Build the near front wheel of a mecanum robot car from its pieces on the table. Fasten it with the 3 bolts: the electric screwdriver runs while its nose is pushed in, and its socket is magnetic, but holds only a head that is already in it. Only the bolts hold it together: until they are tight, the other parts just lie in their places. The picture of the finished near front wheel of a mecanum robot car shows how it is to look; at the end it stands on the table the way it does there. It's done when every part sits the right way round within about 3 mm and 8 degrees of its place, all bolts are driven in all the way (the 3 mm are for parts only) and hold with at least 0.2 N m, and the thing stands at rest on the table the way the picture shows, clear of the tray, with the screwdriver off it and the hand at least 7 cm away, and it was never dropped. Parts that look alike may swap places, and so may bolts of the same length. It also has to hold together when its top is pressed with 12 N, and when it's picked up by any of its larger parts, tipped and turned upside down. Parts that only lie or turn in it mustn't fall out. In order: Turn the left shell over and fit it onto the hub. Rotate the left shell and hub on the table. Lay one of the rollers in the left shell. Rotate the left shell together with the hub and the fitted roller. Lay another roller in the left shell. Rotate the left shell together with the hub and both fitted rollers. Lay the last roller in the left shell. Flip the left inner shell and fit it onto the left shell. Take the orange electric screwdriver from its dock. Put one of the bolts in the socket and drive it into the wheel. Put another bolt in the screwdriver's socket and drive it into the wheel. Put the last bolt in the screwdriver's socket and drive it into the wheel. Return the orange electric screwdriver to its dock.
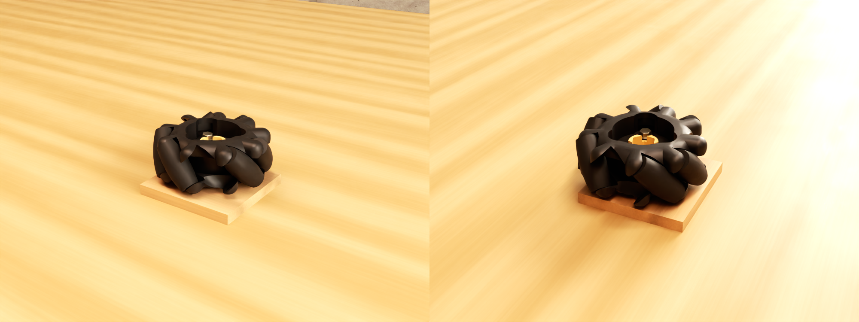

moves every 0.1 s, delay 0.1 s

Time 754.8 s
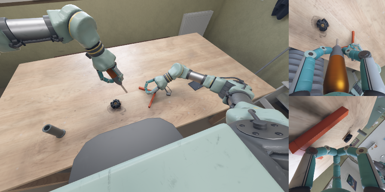C555 R504630351419552473451415481000t500493633i506504633m493504633e603586319 L469585339522597508502492600029t500523646i520490645m480489645e401522290

R450495483495500512500 Lt501475487
R455495484496500509500 Lt501475487
R459495486497500507500 Lt501475487
R466495488 Lt501475487
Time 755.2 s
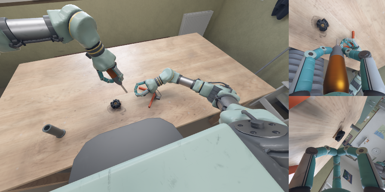C555 R488629346413539470463408487000t500493633i506504633m493504633e594595319 L469585339522597508502492600029t500523646i520490645m480489645e401522290

R472496489 Lt501475487
R480496492 Lt501475487
R487497494 Lt501475487
R493498496 Lt501475487
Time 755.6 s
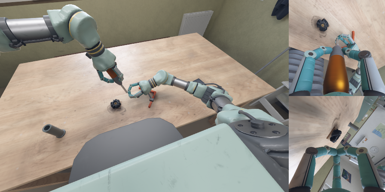C555 R479628343412536469466407488000t500493633i506504633m493504633e588598320 L469585339522597508502492600029t500523646i520490645m480489645e402522290

Lt501475487
Lt501475487
Lt501475487
Lt501475487
R499498499 Lt501475487
Lt501475487
Lt501475487
Lt501475487
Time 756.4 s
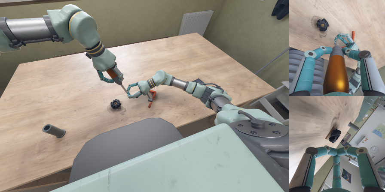C555 R478628343412536470466407488000t500493633i506504633m493504633e587598320 L469585339522597508502492600029t500523646i520490645m480489645e402522290

Lt501475487
Lt501475487
Lt501475487
Lt501475487
Lt501475487
Lt501475487
Lt501475487
Lt501475487
Lt501475487
Lt501475487
Lt501475487
Lt501475487
Lt501475487
Lt501475487
Lt501475487
Lt501475487
Lt501475487
Lt501475487
Lt501475487
Lt501475487m522516485
Lt501475487
Lt501475487
Lt501475487
Lt501475487
Lt501475487
Lt501475487
Lt501475487
Lt501475487
Lt501475487
Lt501475487
Lt501475487
Lt501475487
Lt501475487
Lt501475487
Lt501475487
Lt501475487
Lt501475487
Lt501475487
Lt501475487
Lt501475487
L500498499500501500500t501475487
R500497498 L500498500499503500500t501475487
R500495498 L500497502498507501500t501475487
R501492497 L501497506497512502500t501475487
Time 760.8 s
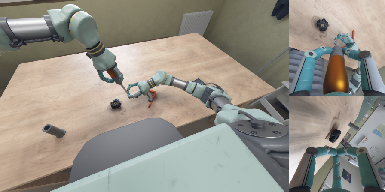C555 R478627343412536470466407488000t500493633i506504633m493504633e587598320 L469585339522597507504492600029t500523646i520490645m480489645e402522290

R501490497e500500500 L502497508496517502500t501475487
R501489497 L503497510496520502500t501475487
R501489498 L503497510496520502500t501475487
R500490498 L502497508497517502500t501475487
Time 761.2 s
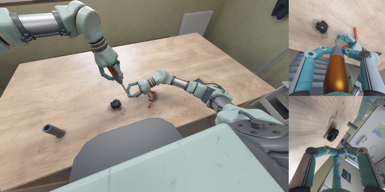C555 R478625342412536470466407488000t500493633i506504633m493504633e588598320 L470585342520598498523497597029t500523646i520490645m480490645e407521293

R500491498 L501497505497512502500t501475487
R499493498 L500497502t501475487
Lt501475487
Lt501475487
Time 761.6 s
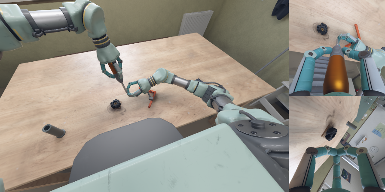C555 R478622342412536470466407488000t500493633i506504633m493504633e589597321 L470585344518598492536501593029t500523646i520490645m480490645e412521296

Lt501475487
Lt501475487
Lt501475487
Lt501475487
Lt501475487
Lt501475487
Lt501475487
Lt501475487
Lt501475487
Lt501475487
Lt501475487i473522478
Lt501475487
Lt501475487
Lt501475487
Lt501475487
Lt501475487
Lt501475487
Lt501475487
Lt501475487
Lt501475487
Lt501475487
Lt501475487
Lt501475487
R499498498 Lt501475487
R499497498 Lt501475487
R499496498 Lt501475487
Lt501475487
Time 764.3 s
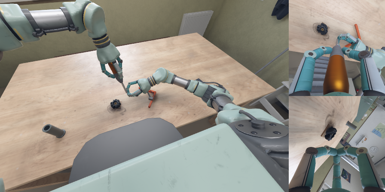C555 R478622342412536470466407488000t500493633i506504633m493504633e589597321 L470585344518598492536501593029t500523646i520490645m480490645e413521296

R499497499 Lt501475487
R499497499 Lt501475487
R499497499 Lt501475487
Lt501475487
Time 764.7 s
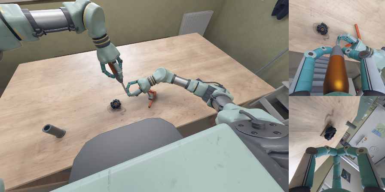C555 R478621342412536470466407488000t500493633i506504633m493504633e589597321 L470585344518598492536501593029t500523646i520490645m480490645e413521296

R499497499 Lt501475487m522515485
Lt501475487
Lt501475487
R500498498 Lt501475487
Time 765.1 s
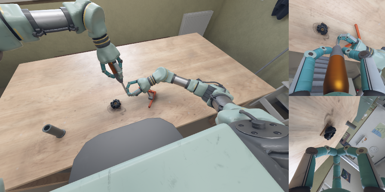C555 R478621342412536470466407488000t500493633i506504633m493504633e589596321 L470585344518598492536501593029t500523646i520490645m480490645e413521296

Lt501475487
Lt501475487
Lt501475487
Lt501475487
Lt501475487
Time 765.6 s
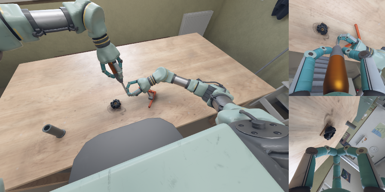C555 R478621342412536470466407488000t500493633i506504633m493504633e589596321 L470585344518598492536501593029t500523646i520490645m480490645e413521296

Lt501475487
Lt501475487
Lt501475487
Lt501475487
Lt501475487
Lt501475487
Lt501475487
Lt501475487
Lt501475487
Lt501475487
Lt501475487
Lt501475487
Lt501475487
Lt501475487
Lt501475487
Lt501475487
Lt501475487
Lt501475487
Lt501475487
Lt501475487
Lt501475487
Lt501475487
Lt501475487
Lt501475487
Lt501475487
Lt501475487
Lt501475487
Lt501475487
Lt501475487
Lt501475487
Lt501475487
Lt501475487
Lt501475487
Lt501475487
Lt501475487
Lt501475487
Lt501475487
Lt501475487
Lt501475487
Lt501475487
Lt501475487
Lt501475487
Lt501475486
Lt501475486
Lt501475487
Lt501475487
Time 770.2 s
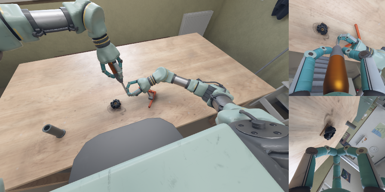C555 R478621342412536470466407488000t500493633i506504633m493504633e589596321 L470585344518598492536501593029t500523646i520490645m480490645e413521296

Lt501475487
Lt501475487
Rt500503497i496497496m505498496 Lt501475487
Rt500495499i503501498m498502498 Lt501475487
Rt500485500i513507500m488508500 Lt501475487
Rt500483500i517510500m483510500 Lt501475487
Rt500484501i516509501m484510501 Lt501474486
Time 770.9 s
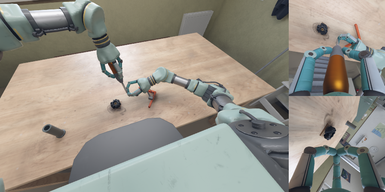C555 R478621342412536470466407488006t500488632i509505632m490505632e589596321 L470585344518598492536501593029t500523646i520490645m480490645e413521296

Rt500491500i509505500m491505500 Lt501474487
Lt501475487
Lt501475487
Lt501475487
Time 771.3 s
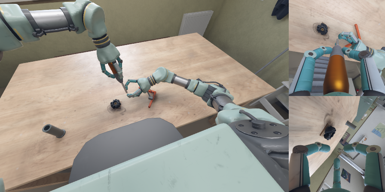C555 R478621342412536470466407488040t500473633i524514632m476514632e589596321 L470585344518598492536501593029t500523646i520490645m480490645e413521296

Lt501474487
Lt501474487
L500497498t501475487
L499496498t501475486
L496497496501500501500t501474486
R501498499 L492500494502500503500t501474486
R505499501 L485507490503500506500t501474487
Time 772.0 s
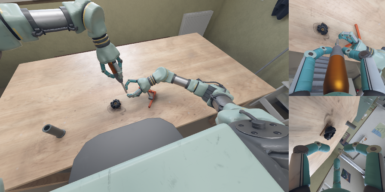C555 R478621342412536470466407488040t500472633i524514632m476514632e589596321 L470585344517598493536501593029t500523646i520490645m480490645e413520296

R511499503 L479513487504500509500t501475487
R518500505 L474519485504500511500t501475487
R526500508499500498500t500506500i496498500m504498500 L474522484504500512500t501474486
R535499510496502495500 L476523485504500511500t501474486
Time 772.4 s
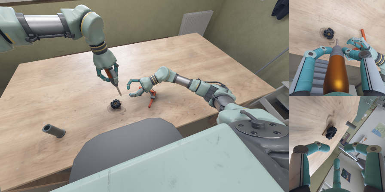C555 R482621343412537470465407488040t500472633i524514632m476514632e591596321 L463590340507600497536501593029t500523646i520490645m480490645e409519294

R543497513492504491500i496498500m504498500 L481521488504500508500t501474486
R552495515487507484500t500503500i496498500m504498500 L487519492502501505500t501475487
R559494517483509479500t500502500m504498500 L493516495t501475487
R564493518481510476500t500500499i498499499m502498499 L497511497500500501500t501474486
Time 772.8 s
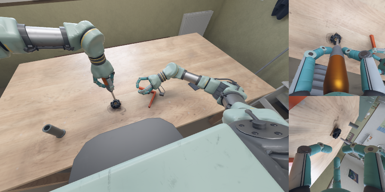C555 R497621348415544470454411499029t500478633i519511632m480512632e599590320 L457598337498600500536501593029t500523646i520490645m480490645e406520293

R566493518480512474500t500503498i495497497m505497497 L498507498t501474486
R566493518480514474500t500505497i493496496m507496496 L499502498t501474486
R565494517481515473500 Lt501475487
R565495518482516473500i495497498 Lt501475487
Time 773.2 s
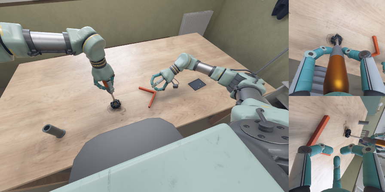C555 R519620355426560469433431526018t500482631i514508630m486508630e608577320 L456601337497600500536501593029t500523646i520490645m480490645e406522293

R565497518484517473500t500497502i504502503m496502503 Lt501474486
R566499519485518473500 Lt501474486
R565500519486520473500 Lt501474486
R565501519487521473500t500499501i503502502 Lt501475487
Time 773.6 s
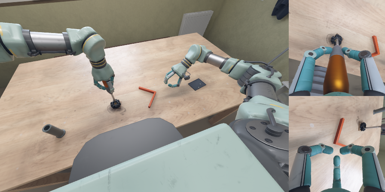C555 R541620361441575470424461551021t500481632i515509631m484509631e613567319 L456601337497600500536501593029t500523646i520490645m480490645e405522293

R565503518489521473500m499501501 Lt501475487
R565504518490522473500 Lt501474487
R565506518491523474500 Lt501474486
R565507519493524474500 Lt501474486
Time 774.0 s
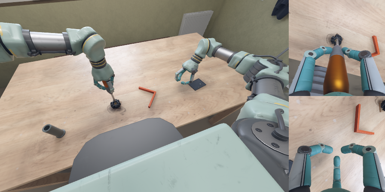C555 R564622368459586472432492573024t500480632i517510633m483510632e614561320 L456601337497600500536501593029t500523646i520490645m480490645e405522293

R565509519494524474500 Lt501475487m522514486
R565509518496525474500 Lt501475487
R564510518498525474500 Lt501474486
R564511517499525474500 Lt501474486
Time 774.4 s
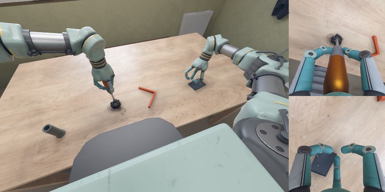C555 R586625375477594474456514589024t500480632i517510633m483510633e613558321 L456601337497600500536501593029t500523646i520490645m480490645e405522293

R560513516500524476500 Lt501474486
R553516514501521479500 Lt501474486
R540517512502516484500 Lt501474486
R525516507501510489500 Lt501474487
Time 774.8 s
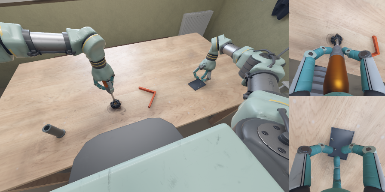C555 R606631381496597477486522597024t500480632i517510633m483510633e610558324 L456601337497600500536501593029t500523646i520490645m480490645e405522293

R512512503501505494500 Lt501474487
Lt501474486
Lt501474486
Lt501474486
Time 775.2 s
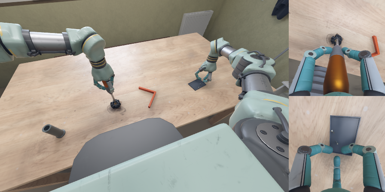C555 R611635383502598478495522597024t500480632i517510633m483510633e606561326 L456601337497600500536501593029t500523646i520490645m480490645e405522293

Lt501474486
Lt501474486
Lt501474486
Lt501474486
Lt502474486
Lt502474486
Lt502474486
Lt502474486
Lt502474486
Lt502474486
Lt502474486
Lt502474486
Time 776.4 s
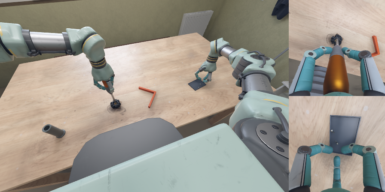C555 R611635383502598478494522597024t500480632i517510633m483510633e606561326 L456601337497600500536501593029t500523646i520490645m480490645e405522293

Lt502474486
Lt502474486
Lt502474486
Lt502474486
Lt502474486
Lt502474486
Lt502474486
Lt502474486
Lt502474486
Lt502474486
Lt502474486
Lt502474486
L499499498t502474486
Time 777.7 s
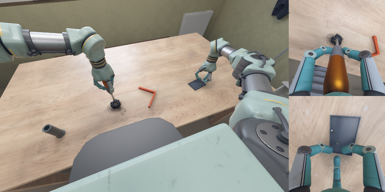C555 R611635383502598478494522597024t500480632i517510633m483510633e606561326 L456601337497600500536501593029t500523646i520490645m480490645e405522293

L499500498t502474486i472522478
Lt502474486
Lt502474486
Lt502474487
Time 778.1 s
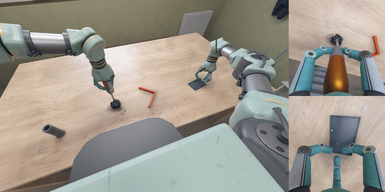C555 R611635383502598478494522597024t500480632i517510633m483510633e606561326 L456601337497600500536501593029t500523646i520490645m480490645e405523293

L499498499t502474487
Lt502474486
Lt502474486
Lt502474486
Lt502474486
L500498498t502474486
Lt502474487m522515486
Lt502474487
Lt502474487
Lt502474487
Lt502474486
Lt502474486
Lt502474486
Lt502474486
Lt502474486
Lt502474486
Lt502474486
Lt502474486
Lt502474486
Lt502474486
Lt502474486
L500499498t502474486
Lt502474486
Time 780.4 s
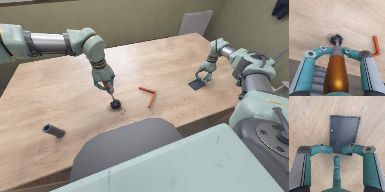C555 R611635383502598478494522597024t500480632i517510633m483510633e606561326 L456602337497600500536501593029t500523646i520490645m480490645e405523293

Lt502474486
L499499499t502474486
L499500499t502474486
Lt502474486
L499500498t502474486
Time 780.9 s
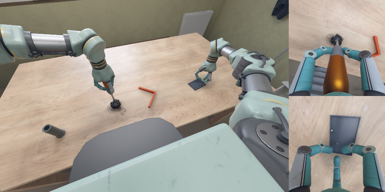C555 R611635383502598478494522597024t500480632i517510633m483510633e606561326 L456602337497600500536501593029t500523646i520490645m480490645e405523293

L500500498t502474486
Lt502474486
L499500499t502475487
L499500499t502474487
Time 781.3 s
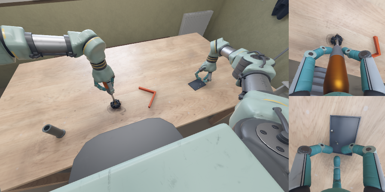C555 R611635383502598478494522597024t500480632i517510633m483510633e606561326 L456603337497600500536501593029t500523646i520490645m480490645e405524293

L499500499t502474486
Lt502474486
Lt502474486
L500499498t502474486
Lt502474487
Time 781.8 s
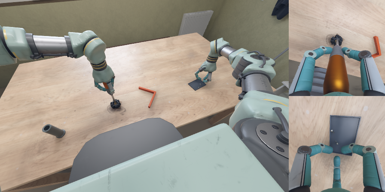C555 R611635383502598478494522597024t500480632i517510633m483510633e606561326 L456603337497600500536501593029t500523646i520490645m480490645e405524293

Lt502474487
Lt502474487
L499498499t502474486
Lt502474486
Lt502474487
Lt502474487m522514486
Lt502474487
Lt502474486
Lt502474486
Lt502474486
Lt502474486
Lt502474486
Lt502474487
Lt502474487
Lt502474486
Lt502474486
Lt502474486
Lt502474486
Lt502474487
Lt502474487
Lt502474486
Lt502474486
Lt502474486
Lt502474486
Lt502474487
L500501498t502474487
L500503498t502474486
L500506498t502474487
L499506498t502474486i473522479
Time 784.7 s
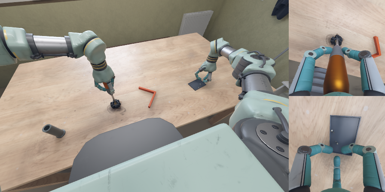C555 R611635383502598478494522597024t500480632i517510633m483510633e606561327 L456604337497600500536501593029t500523646i520490645m480490645e405524293

Lt502474487
Lt502474487
Lt502474487
L499504499t502474487
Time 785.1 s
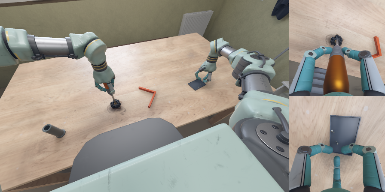C555 R611635383502598478494522597024t500480632i517510633m483510633e606561327 L456604337497600500536501593029t500523646i520490645m480489645e405525294

Lt502474486
Lt502474486
Lt502474487
L499503498t502474487i474521480
